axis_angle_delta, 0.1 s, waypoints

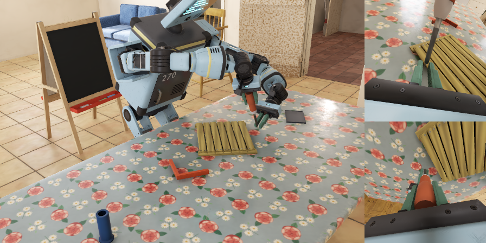R 588 -13 221, -4 42 -91, -87 -47 -18, 34. L 583 65 77, 7 -86 -50, -100 -9 1, 13. Base. Camera 1414 -1212 810, -66 62 -43, 70 71 -4

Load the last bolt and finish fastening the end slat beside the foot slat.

right position: 0.3 -0.5 0.7; rotation: -1.00 0.08 0.00 1.7; gripper: 0.0
left position: -0.2 1.9 1.0; rotation: 0.06 -1.00 0.03 0.5
base: 0.0 0.0 0.0
